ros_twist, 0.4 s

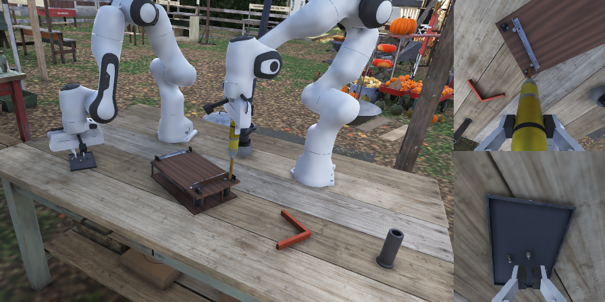R 492 -516 35, 0 -1 -100, 89 -46 1, 7. L 381 125 276, -1 1 -100, -75 -66 0, 34. Camera 1263 510 648, -82 -38 -43, -45 89 8

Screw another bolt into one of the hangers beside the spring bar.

right_twist: {linear: {x: -0.006, y: -0.010, z: 0.003}, angular: {x: 0.00, y: 0.00, z: 0.19}}
right_gripper: {position: 0.017}
left_twist: {linear: {x: 0.001, y: -0.001, z: 0.000}, angular: {x: 0.00, y: 0.00, z: 0.00}}
left_gripper: {position: 0.000}
